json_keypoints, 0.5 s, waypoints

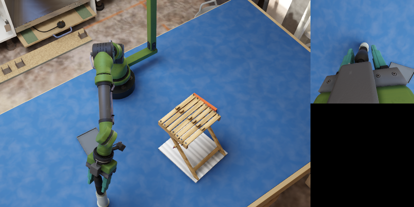R 464 -351 172, 15 -34 -93, -92 -40 0, 50. Camera 1139 -574 1605, -48 33 -81, 57 82 0
{"arm": {"points": [445.8, -309.8, 283.4, 496.2, -337.1, 172.4, 432.0, -365.1, 172.1]}}

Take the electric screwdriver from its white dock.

{"arm": {"points": [446.5, -310.6, 280.6, 478.6, -345.9, 169.5, 451.1, -357.9, 169.4]}}
